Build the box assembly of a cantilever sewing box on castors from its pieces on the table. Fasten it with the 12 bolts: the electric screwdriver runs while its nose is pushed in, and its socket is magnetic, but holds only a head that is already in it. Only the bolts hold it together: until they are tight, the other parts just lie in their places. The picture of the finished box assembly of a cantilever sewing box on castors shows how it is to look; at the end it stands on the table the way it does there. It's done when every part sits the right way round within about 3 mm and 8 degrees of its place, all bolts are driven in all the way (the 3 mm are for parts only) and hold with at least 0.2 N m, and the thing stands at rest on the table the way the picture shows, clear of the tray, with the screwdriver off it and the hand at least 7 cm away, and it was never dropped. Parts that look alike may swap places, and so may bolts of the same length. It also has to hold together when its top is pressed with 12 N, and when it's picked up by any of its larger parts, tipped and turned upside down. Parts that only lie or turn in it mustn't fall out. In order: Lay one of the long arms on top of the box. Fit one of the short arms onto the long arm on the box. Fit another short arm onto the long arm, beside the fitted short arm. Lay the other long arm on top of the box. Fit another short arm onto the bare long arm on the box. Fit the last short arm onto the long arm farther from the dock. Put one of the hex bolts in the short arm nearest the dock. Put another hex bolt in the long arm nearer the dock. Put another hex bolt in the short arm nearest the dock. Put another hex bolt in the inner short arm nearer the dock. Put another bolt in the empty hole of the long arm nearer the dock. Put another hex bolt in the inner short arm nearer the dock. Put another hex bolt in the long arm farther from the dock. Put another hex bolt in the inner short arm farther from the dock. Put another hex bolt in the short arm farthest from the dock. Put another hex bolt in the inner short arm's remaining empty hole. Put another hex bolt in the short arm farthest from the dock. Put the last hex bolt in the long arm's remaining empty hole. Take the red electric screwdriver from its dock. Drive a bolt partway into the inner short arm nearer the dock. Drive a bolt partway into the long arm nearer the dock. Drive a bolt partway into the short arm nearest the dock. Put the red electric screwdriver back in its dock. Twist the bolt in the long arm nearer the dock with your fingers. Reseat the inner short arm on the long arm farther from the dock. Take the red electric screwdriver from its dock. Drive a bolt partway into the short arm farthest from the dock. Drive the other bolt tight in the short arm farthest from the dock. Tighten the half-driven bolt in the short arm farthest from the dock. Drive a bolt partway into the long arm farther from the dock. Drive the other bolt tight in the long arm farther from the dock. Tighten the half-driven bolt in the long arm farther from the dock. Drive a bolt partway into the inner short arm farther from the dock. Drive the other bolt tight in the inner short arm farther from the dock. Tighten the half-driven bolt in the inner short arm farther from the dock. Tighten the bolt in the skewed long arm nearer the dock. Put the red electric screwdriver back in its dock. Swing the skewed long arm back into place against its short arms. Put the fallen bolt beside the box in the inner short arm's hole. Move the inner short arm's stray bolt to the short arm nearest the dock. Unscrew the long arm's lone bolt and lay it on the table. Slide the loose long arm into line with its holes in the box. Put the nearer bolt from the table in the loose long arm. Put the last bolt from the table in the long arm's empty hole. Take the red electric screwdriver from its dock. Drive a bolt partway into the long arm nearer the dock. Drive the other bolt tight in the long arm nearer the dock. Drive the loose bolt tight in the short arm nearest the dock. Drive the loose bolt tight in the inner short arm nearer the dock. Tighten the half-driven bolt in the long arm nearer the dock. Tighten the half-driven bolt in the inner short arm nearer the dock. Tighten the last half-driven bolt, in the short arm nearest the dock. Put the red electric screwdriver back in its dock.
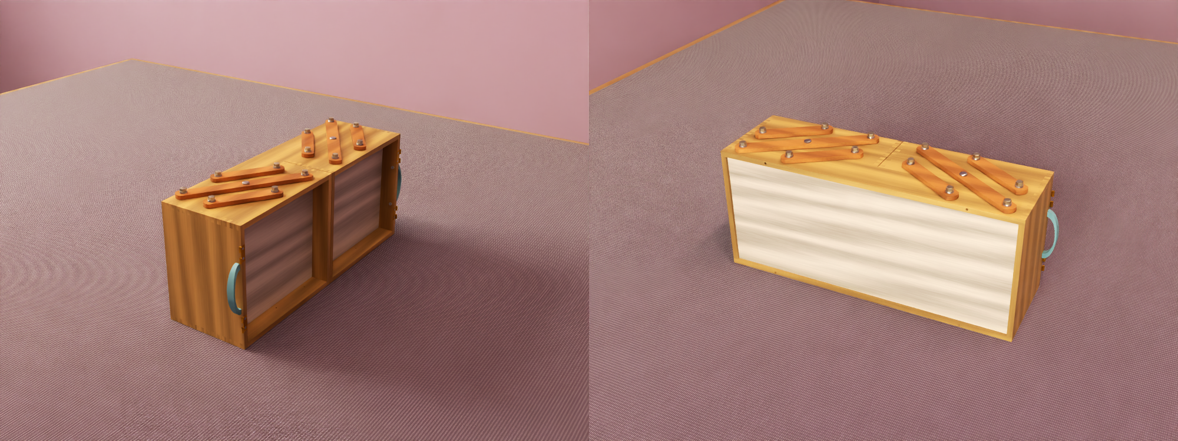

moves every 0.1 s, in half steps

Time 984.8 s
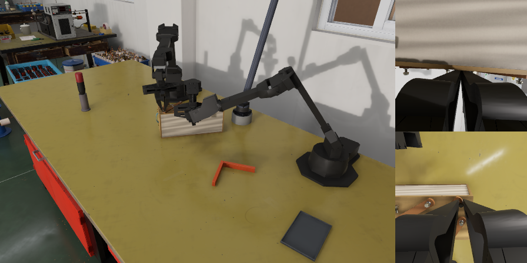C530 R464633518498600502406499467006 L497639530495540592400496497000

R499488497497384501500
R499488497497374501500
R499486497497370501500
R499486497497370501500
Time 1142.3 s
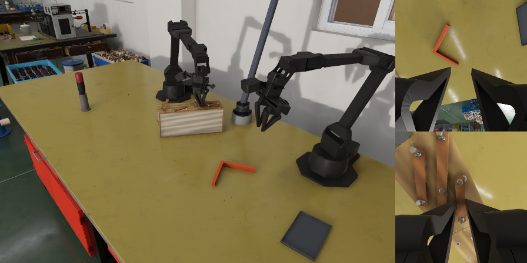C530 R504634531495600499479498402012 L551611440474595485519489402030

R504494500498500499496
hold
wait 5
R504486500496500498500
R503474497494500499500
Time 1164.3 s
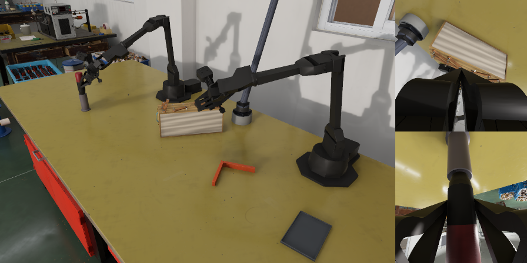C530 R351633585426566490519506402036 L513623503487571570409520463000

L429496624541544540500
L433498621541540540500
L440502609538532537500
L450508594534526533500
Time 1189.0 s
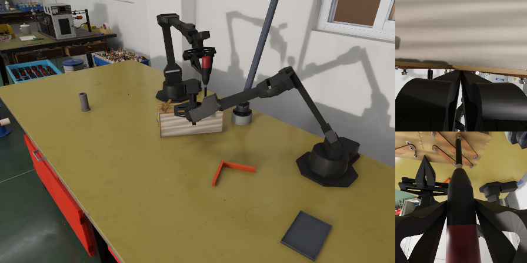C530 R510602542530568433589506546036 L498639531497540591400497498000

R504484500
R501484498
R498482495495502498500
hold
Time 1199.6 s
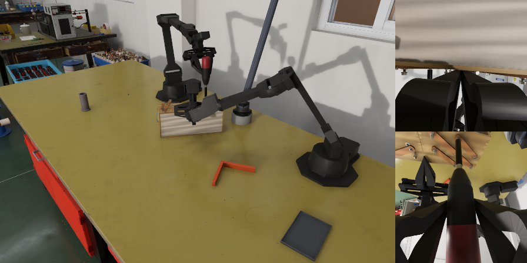C530 R511602542530568433589506545036 L498639531497540591400497498000

hold
hold
hold
hold
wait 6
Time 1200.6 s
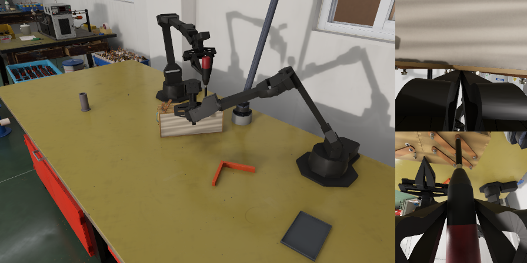C530 R511603542530568433589505545036 L498639531497540591400497498000

hold
R498480495494500499500
hold
R498480495495500498500
R497482492
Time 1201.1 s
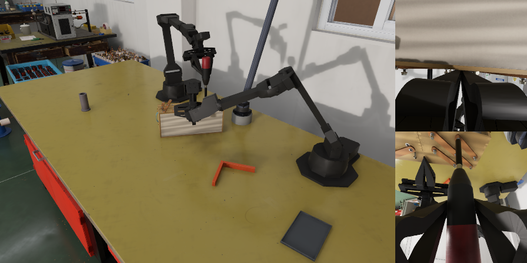C530 R511603542530568433589505545036 L498639531497540591400497498000

R497488492498502499500
R497496492500502500500
R498504495504502502500
R502510496505500502500
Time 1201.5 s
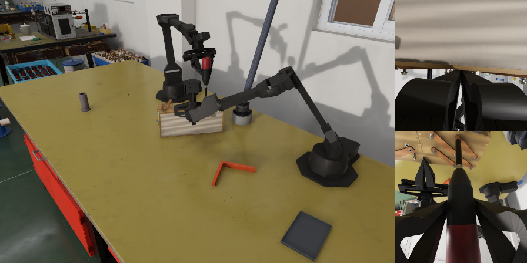C530 R511603542530568433589505545036 L498639531497540591400497498000

R501510498
R500510500
R500510500
R499514502504500502500
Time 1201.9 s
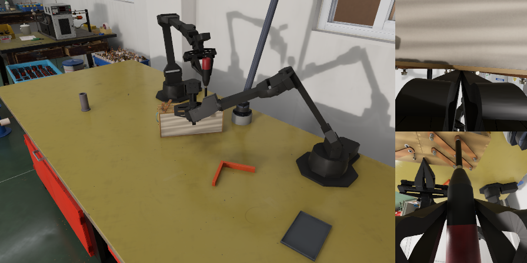C530 R511603541530569434589505545036 L498639531497540591400497498000

hold
hold
R499514502
hold
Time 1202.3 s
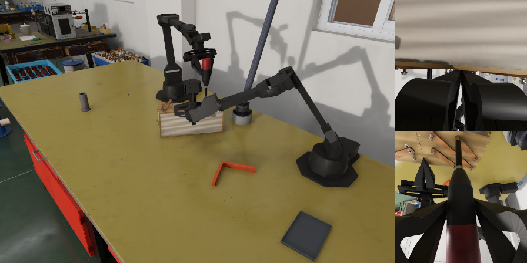C530 R511604541530569434589505545036 L498639531497540591400497498000

R499514502
hold
R499514502
hold
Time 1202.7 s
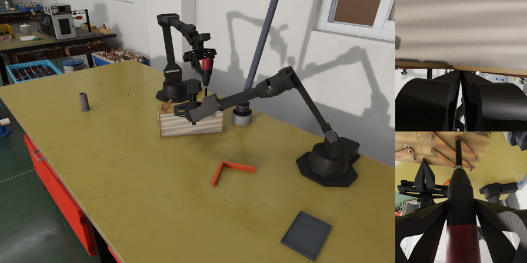C530 R511604541530569434589505545036 L498639531497540591400497498000

hold
hold
hold
R499510502
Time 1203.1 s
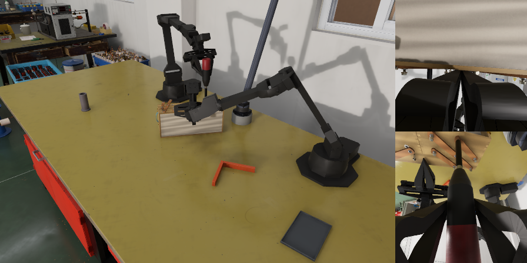C530 R511604541530569434589505545036 L498639531497540591400497498000

R499494502498500499500
R497478503493500497500
R497470503491500496500
R497470501491500496500
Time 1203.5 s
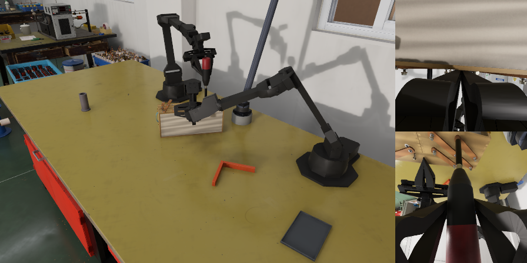C530 R511603542530568434589505545036 L498639531497540591400497498000

R497470501
hold
hold
hold
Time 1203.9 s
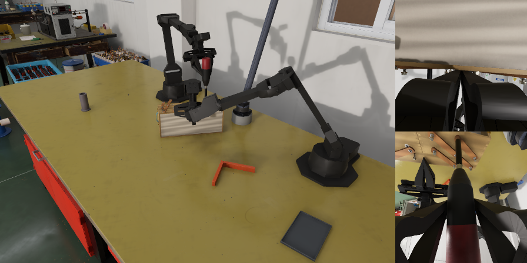C530 R511603542530568433589505545036 L498639531497540591400497498000

hold
hold
hold
hold
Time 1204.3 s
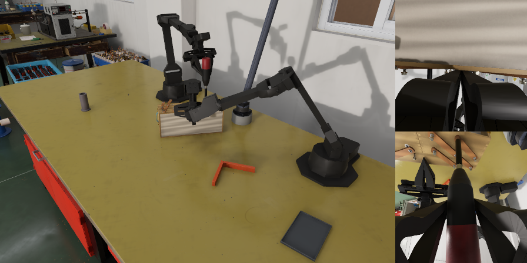C530 R511603542530568433589505545036 L498639531497540591400497498000

hold
hold
R498466499491500496500
R500456496487500494500
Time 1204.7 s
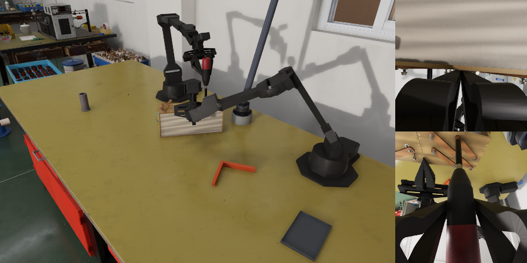C530 R511603542530568433589505545036 L498639531497540591400497498000

R501448494485500493500
R503440493
R503434493
R502430495
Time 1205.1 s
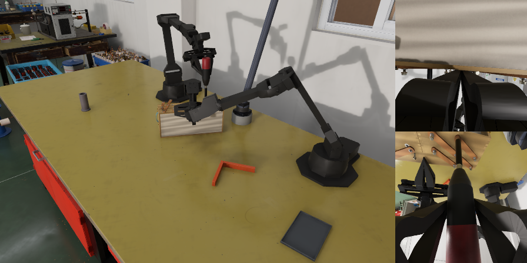C530 R511603542530568433589505545036 L498639531497540591400497498000

R502432496
R500438500489500495500
R500442500
R500444500
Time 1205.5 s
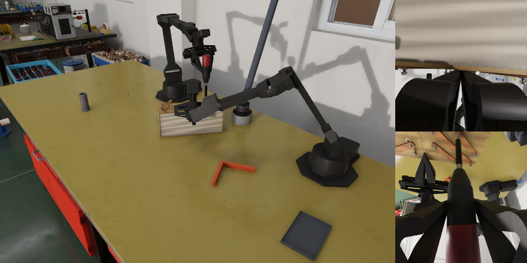C530 R511600542530568433589505545036 L498639531497540591400497498000

R499446497
hold
R499450497
hold
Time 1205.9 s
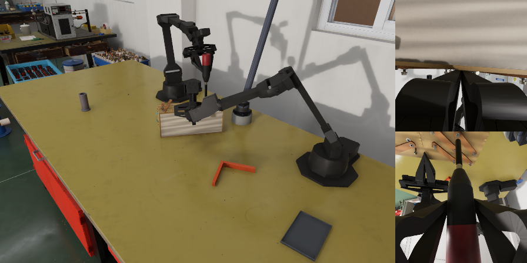C530 R511599542530568433589505545036 L498639531497540591400497498000

R499452497
hold
hold
hold
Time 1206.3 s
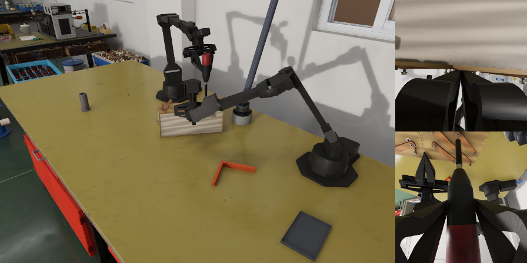C530 R511599542530568433589505545036 L498639531497540591400497498000

hold
hold
hold
hold
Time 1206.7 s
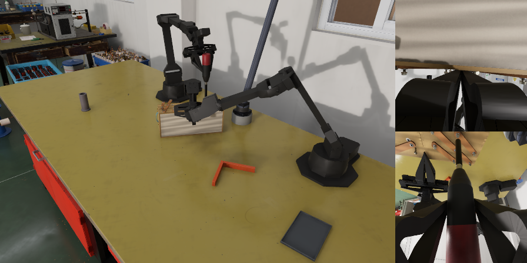C530 R511599542530568433589505545036 L498639531497540591400497498000

hold
hold
hold
hold
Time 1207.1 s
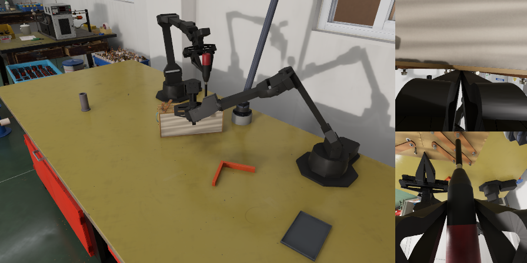C530 R511599542530568433589505545036 L498639531497540591400497498000

hold
hold
hold
hold
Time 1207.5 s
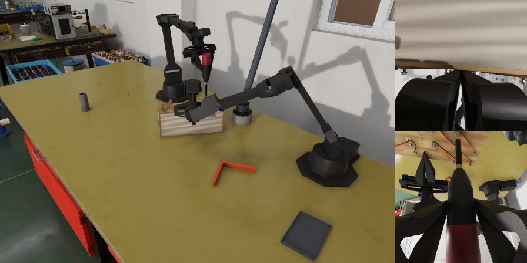C530 R511599542530568433589505545036 L498639531497540591400497498000

hold
hold
hold
hold
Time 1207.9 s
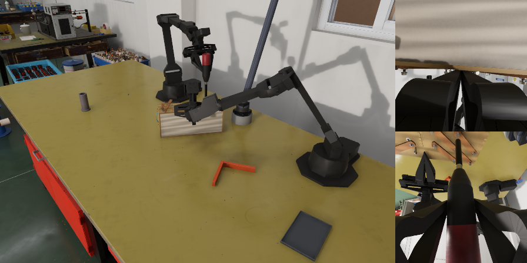C530 R511599542530568433589505545036 L498639531497540591400497498000

hold
hold
hold
hold
hold
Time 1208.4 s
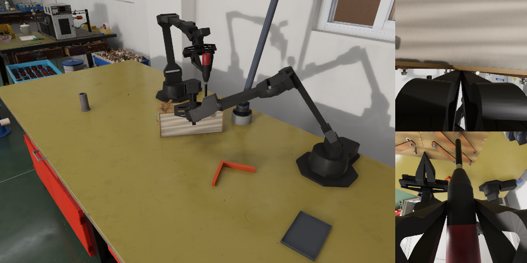C530 R511599542530568433589505545036 L498639531497540591400497498000

hold
hold
hold
hold
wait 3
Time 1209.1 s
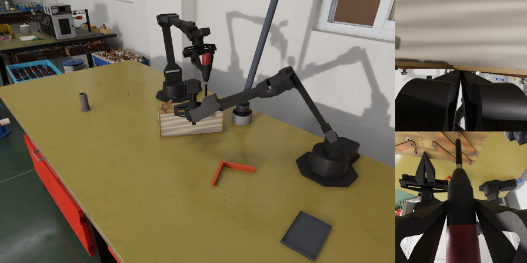C530 R511599542530568433589505545036 L498639531497540591400497498000

hold
hold
hold
hold
hold
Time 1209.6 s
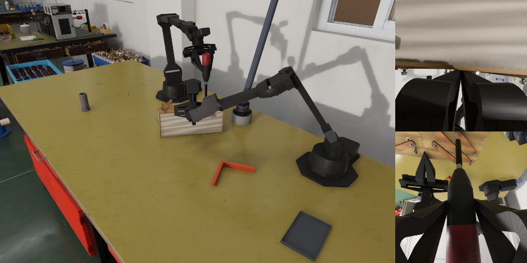C530 R511599542530568433589505545036 L498639531497540591400497498000

hold
hold
hold
hold
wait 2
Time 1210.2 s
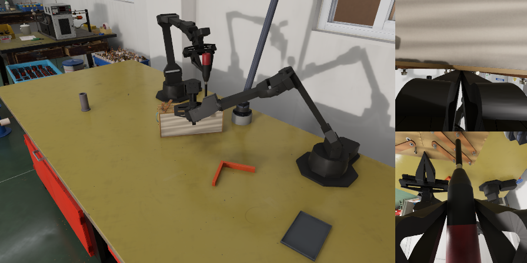C530 R511599542530568433589505545036 L498639531497540591400497498000

hold
hold
hold
hold
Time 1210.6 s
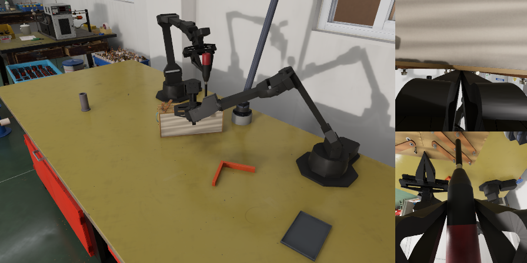C530 R511598542530568433589505545036 L498639531497540591400497498000

hold
hold
hold
hold
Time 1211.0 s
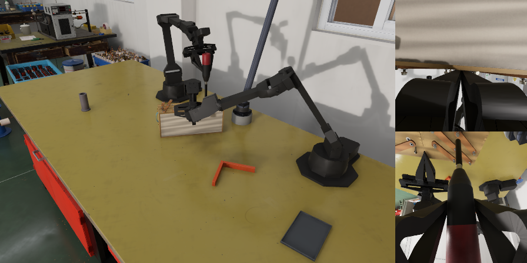C530 R511598542530568433589505545036 L498639531497540591400497498000

hold
hold
hold
hold
hold
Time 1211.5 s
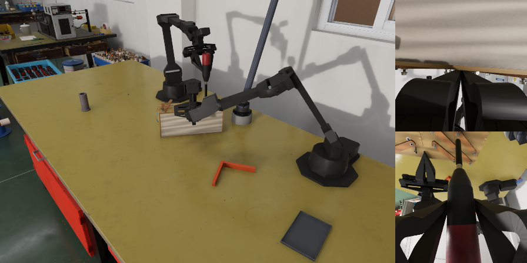C530 R511598542530568433589505545036 L498639531497540591400497498000

hold
hold
hold
hold
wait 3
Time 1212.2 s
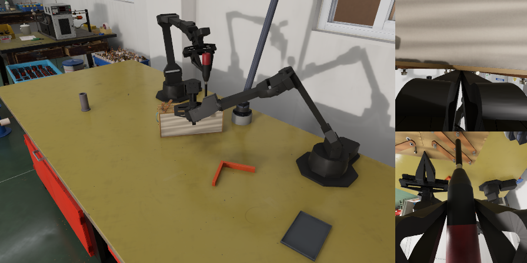C530 R511598542530568433589505545036 L498639531497540591400497498000

hold
hold
hold
hold
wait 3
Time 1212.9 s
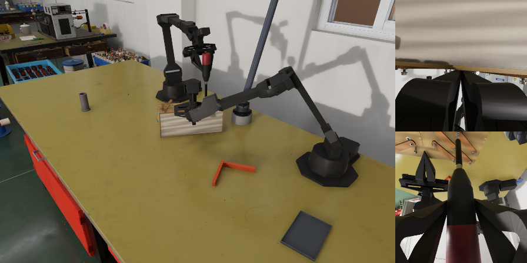C530 R511598542530568433589505545036 L498639531497540591400497498000

hold
hold
hold
hold
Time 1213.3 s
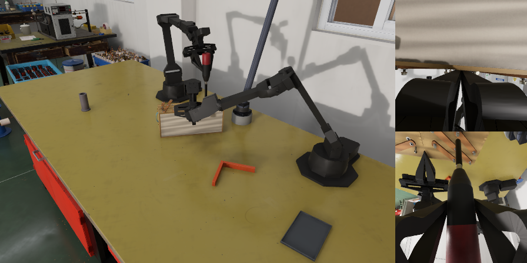C530 R511598542530568433589505545036 L498639531497540591400497498000

hold
hold
hold
hold
hold
